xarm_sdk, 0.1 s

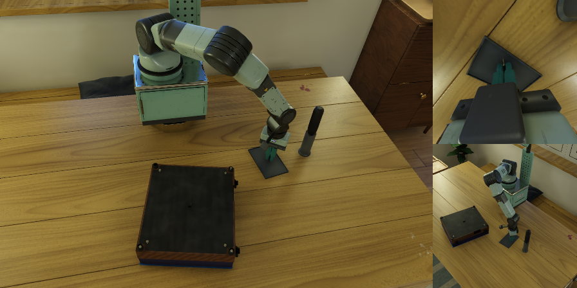R 287 335 15, 0 0 -100, 57 82 0, 6. Camera 1063 -76 973, -66 17 -73, 20 98 5
arm.set_servo_cartesian([287.5, 334.7, 15.0, -179.9, 0.0, 145.6])
arm.set_gripper_position(56)

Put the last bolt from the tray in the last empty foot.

arm.set_servo_cartesian([287.5, 334.7, 24.0, -179.9, 0.0, 145.6])
arm.set_gripper_position(2)
